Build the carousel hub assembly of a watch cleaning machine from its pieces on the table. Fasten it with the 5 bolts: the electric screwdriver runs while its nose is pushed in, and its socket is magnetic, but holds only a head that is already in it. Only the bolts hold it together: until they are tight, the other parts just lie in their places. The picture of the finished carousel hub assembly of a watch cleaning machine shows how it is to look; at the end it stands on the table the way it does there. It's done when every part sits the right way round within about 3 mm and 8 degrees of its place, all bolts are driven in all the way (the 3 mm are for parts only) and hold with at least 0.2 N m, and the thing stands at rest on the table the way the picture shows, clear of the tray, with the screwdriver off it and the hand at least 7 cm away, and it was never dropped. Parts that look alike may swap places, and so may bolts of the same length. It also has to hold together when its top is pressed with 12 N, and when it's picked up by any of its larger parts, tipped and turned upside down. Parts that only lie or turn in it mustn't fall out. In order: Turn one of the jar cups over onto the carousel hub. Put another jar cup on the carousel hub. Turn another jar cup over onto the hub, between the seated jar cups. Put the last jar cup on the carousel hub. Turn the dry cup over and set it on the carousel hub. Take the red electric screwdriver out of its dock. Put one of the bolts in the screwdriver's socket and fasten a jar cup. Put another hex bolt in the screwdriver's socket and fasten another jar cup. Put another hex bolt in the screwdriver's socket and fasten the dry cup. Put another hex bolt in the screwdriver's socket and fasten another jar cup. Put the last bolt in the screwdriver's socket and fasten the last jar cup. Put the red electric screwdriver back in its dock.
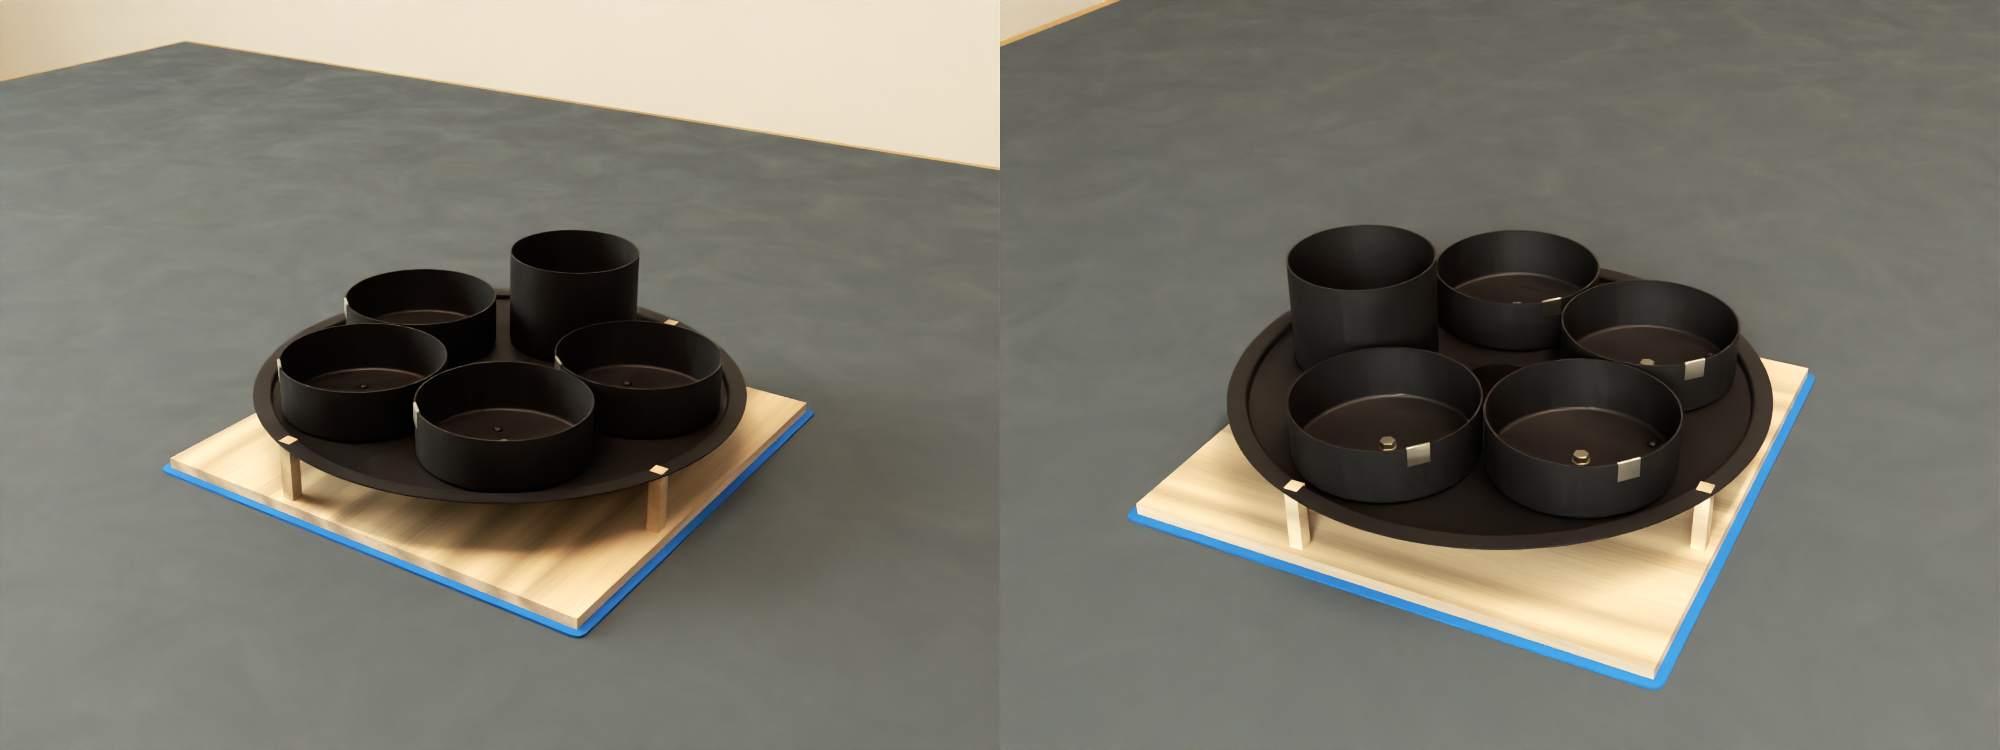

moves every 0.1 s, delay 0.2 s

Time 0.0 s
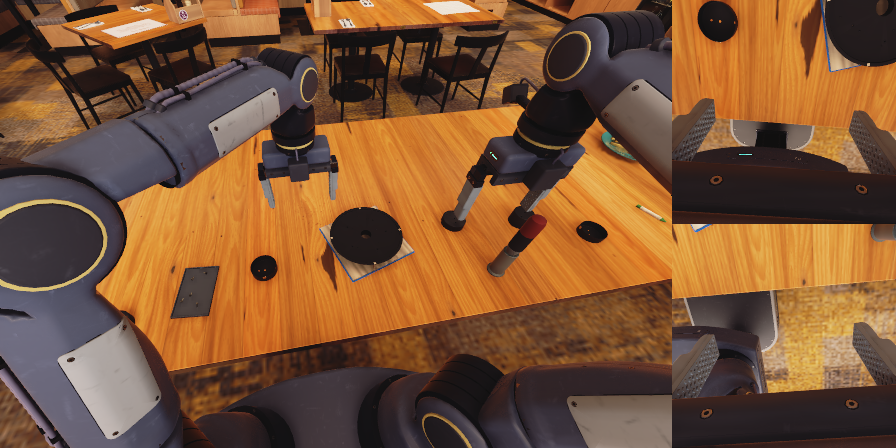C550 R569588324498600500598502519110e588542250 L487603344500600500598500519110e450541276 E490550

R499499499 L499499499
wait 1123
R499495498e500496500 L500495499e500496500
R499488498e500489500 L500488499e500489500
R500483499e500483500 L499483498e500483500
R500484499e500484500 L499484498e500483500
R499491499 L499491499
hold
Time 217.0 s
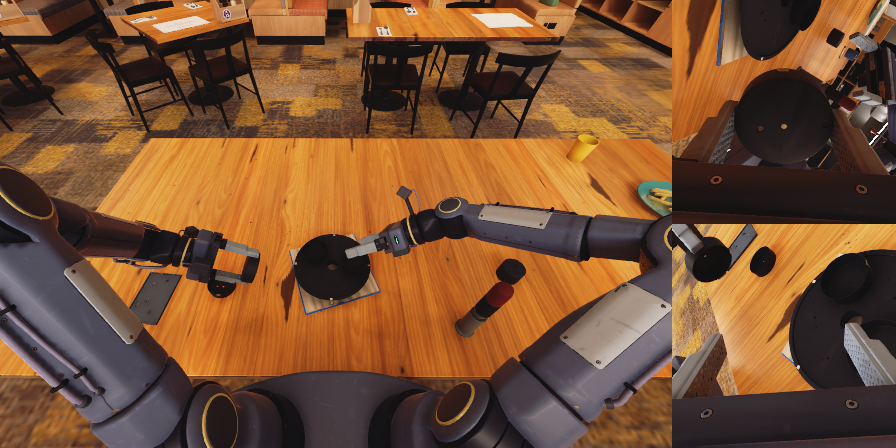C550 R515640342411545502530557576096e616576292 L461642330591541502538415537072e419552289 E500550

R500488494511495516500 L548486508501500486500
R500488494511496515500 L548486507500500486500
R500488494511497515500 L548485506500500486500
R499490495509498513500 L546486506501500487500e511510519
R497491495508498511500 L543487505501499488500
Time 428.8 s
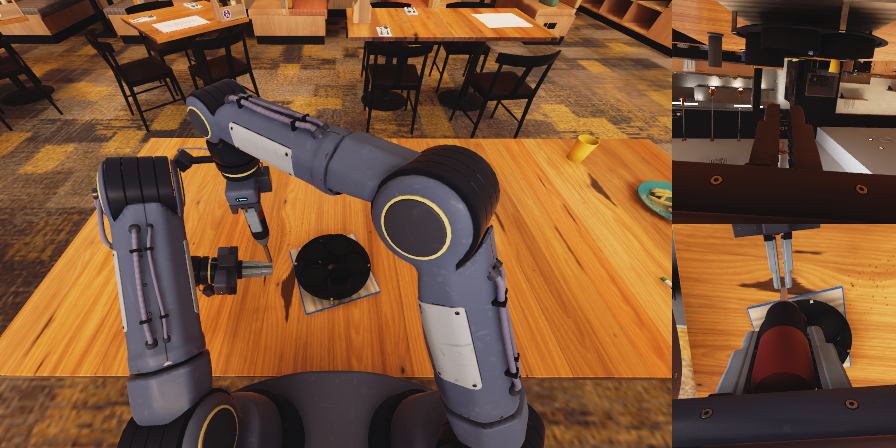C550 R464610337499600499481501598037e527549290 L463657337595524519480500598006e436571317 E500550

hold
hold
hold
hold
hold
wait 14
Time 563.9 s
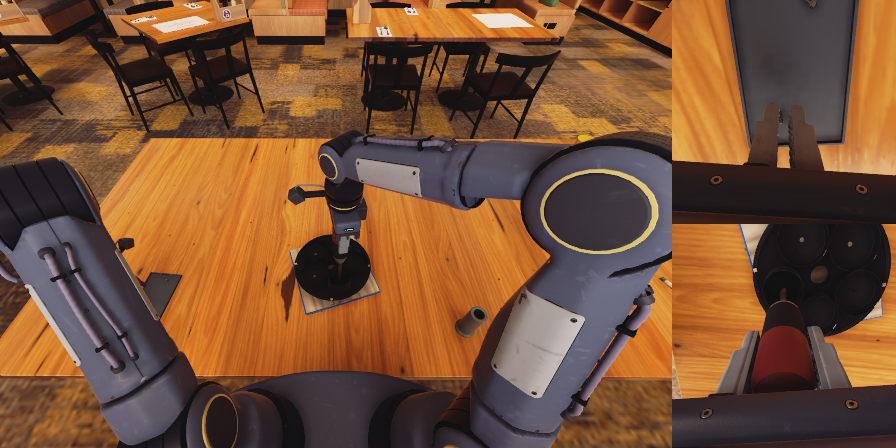C550 R507629338499600499482500598037e557540285 L373679322501600501598499478008e419560300 E500550

hold
hold
hold
hold
hold
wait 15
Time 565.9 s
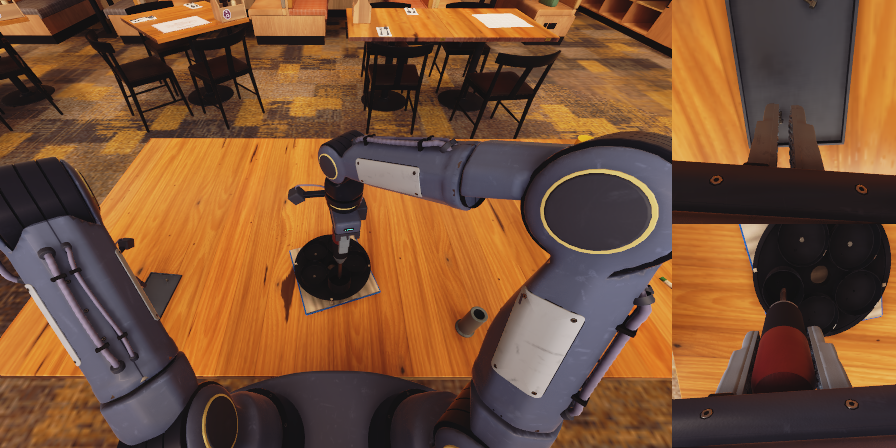C550 R507629338499600499482500598037e557540285 L373679322501600501598499478008e419560300 E500550

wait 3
R501500499 L501500499
R501503498 L500502499
R501507498 L499506498
R501512498 L498510498
R500514498 L498511498
R501511498 L500509499
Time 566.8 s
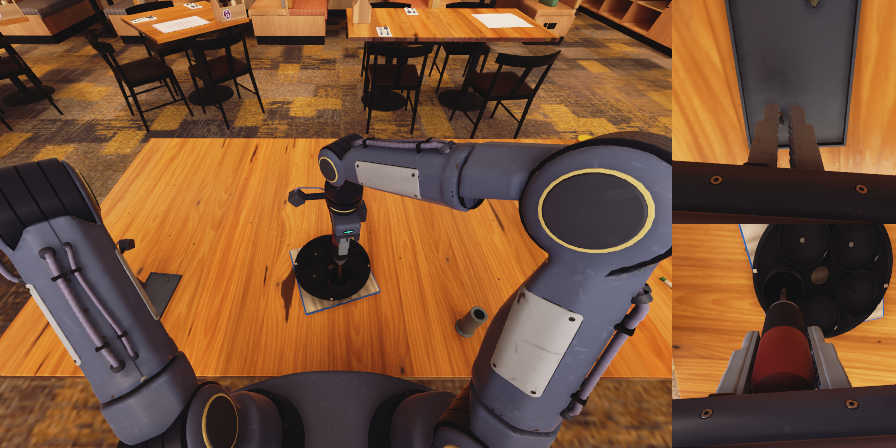C550 R507632338499600500482500598037e556541286 L373681321501600501598499478008e417562301 E500550

R501507498 L501505499
R501503498 L501502499
R500500499
R500500499
hold
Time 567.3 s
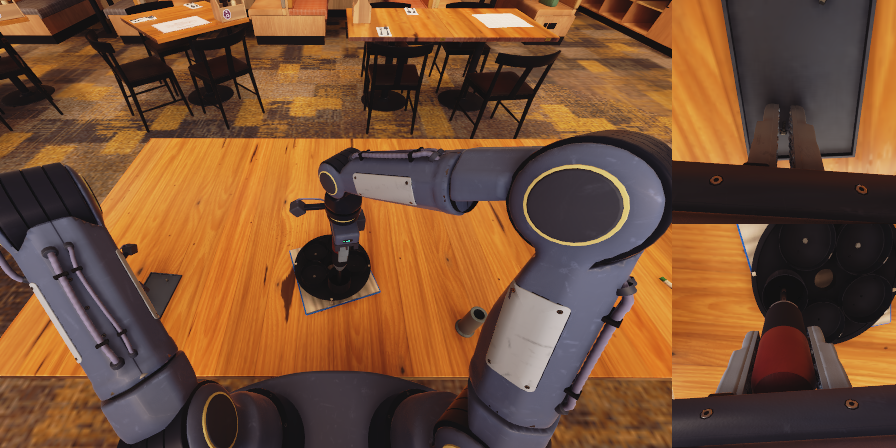C550 R507637337499600500482500598037e555541287 L372684321501600501598500478008e416564302 E500550

hold
L501501499500500500492
hold
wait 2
L501501500
hold
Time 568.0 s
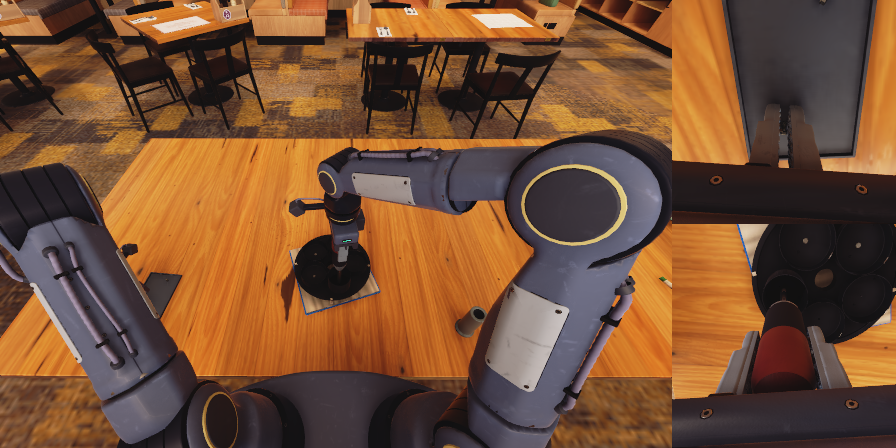C550 R507637337499600499482500598037e555541287 L372684321500600500598500478001e416564302 E500550

hold
hold
hold
hold
hold
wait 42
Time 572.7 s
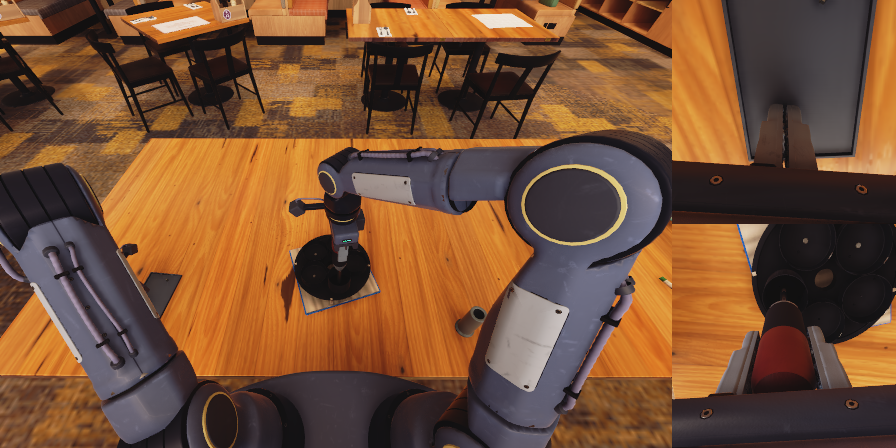C550 R507637337499600500482500598037e555541287 L372684321501600500598499478002e416564302 E500550

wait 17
R500499500
R500497501
hold
hold
hold
R501500500
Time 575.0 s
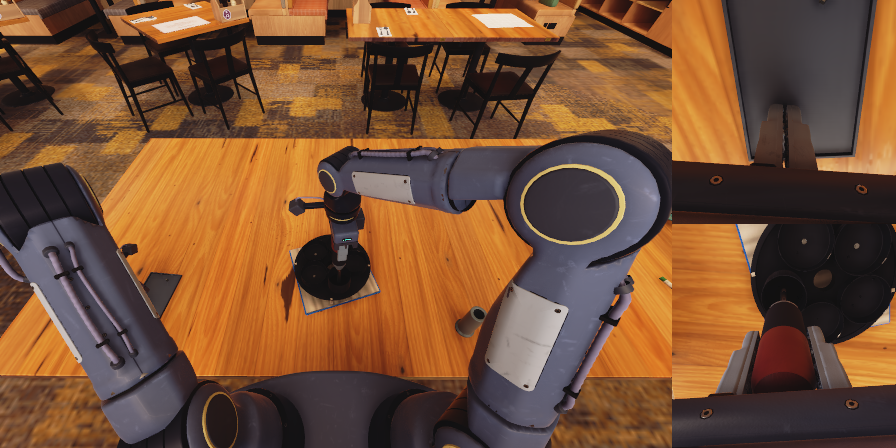C550 R506637338499600499482500598037e555541287 L372684321501600500598499478002e416564302 E500550

hold
R501500499
hold
hold
hold
hold
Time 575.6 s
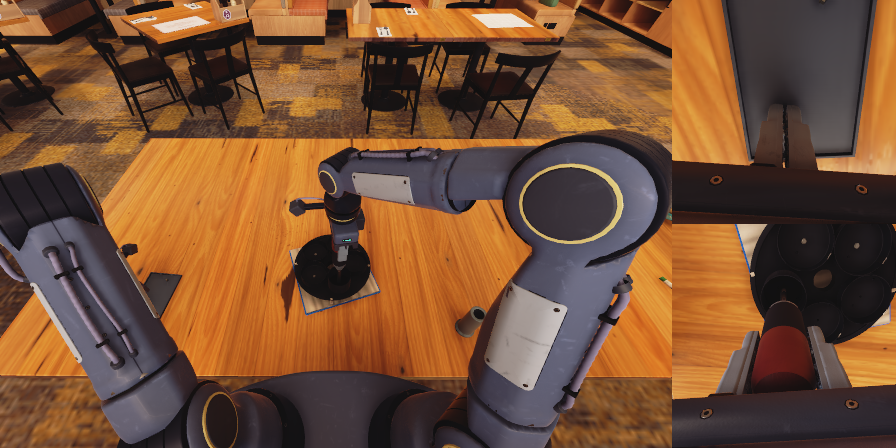C550 R507637338499600500482500598037e555542288 L372684321501600500598499478002e416564302 E500550

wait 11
R500499499
R501501498 L501499500
R501502498 L501497499
R501503498 L501493499
R501504499 L501489499
L502486500
R502502499 L504485500500498500500
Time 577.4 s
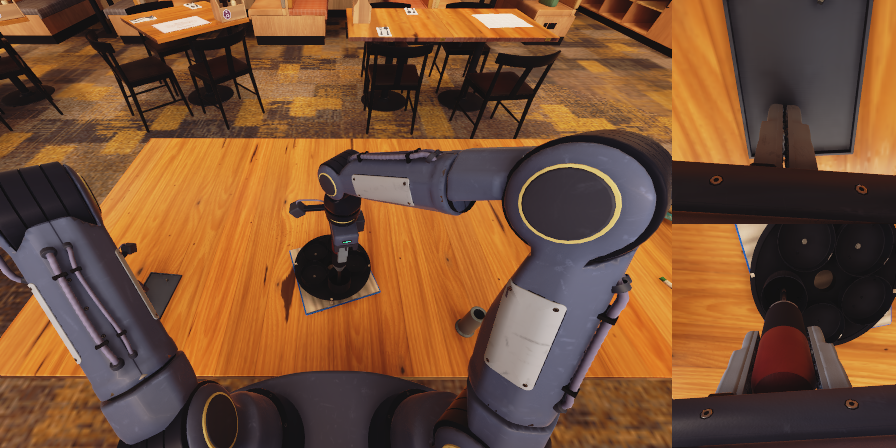C550 R507639338499600500482500598037e555542288 L373681321501600501598500478002e417562301 E500550

L509484500498495500500
L514485500495491500500
R501503499 L522487500492486500500
R501502500 L529488500489481500500e534501518
L536490501485476499500
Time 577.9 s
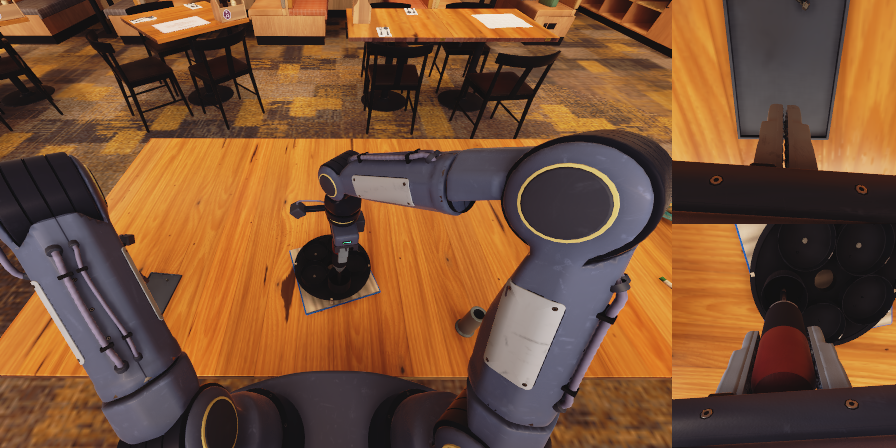C550 R507639338499600500482500598037e555542288 L378675322501600495600498491002e425558302 E500550

R500502499 L541491502482473498500
L544492501480472496500
R499502498 L545492501480471494500
R500502498 L546492501481470491500
R501502499 L547491502482470489500e505517515
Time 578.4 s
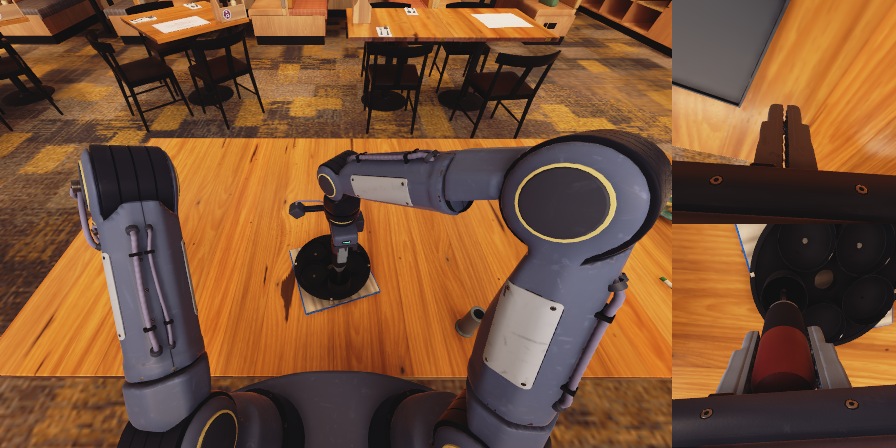C550 R506639337499600499482500598037e554542288 L400670323516593467592498539002e441564313 E500550

L547490503483471487500
L549490505484470486500
L548490506487470484500
L547490507489470482500e489508502
R500502499 L546490509491470481500
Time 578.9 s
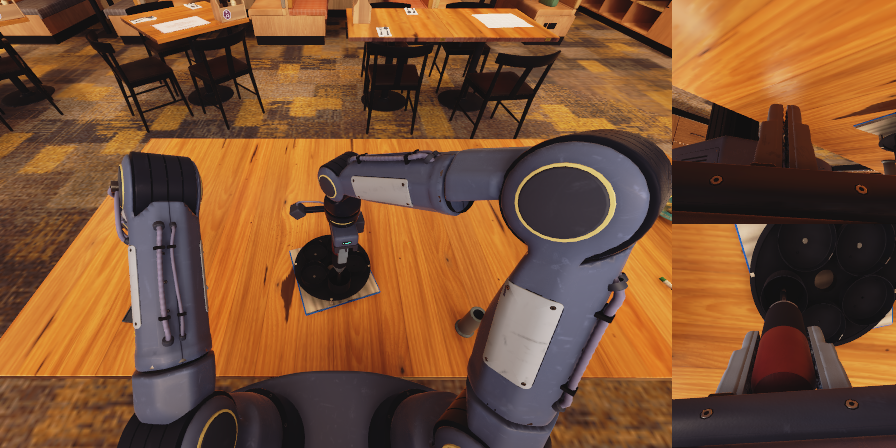C550 R507639337499600499482500598037e554542288 L427665326561570463554498584002e441571318 E500550

L545489511492470480500
R500503499 L544488511495470480500
L544489511497470480500e490498497
L542490510498473482500
R501503499 L536492510499478485500
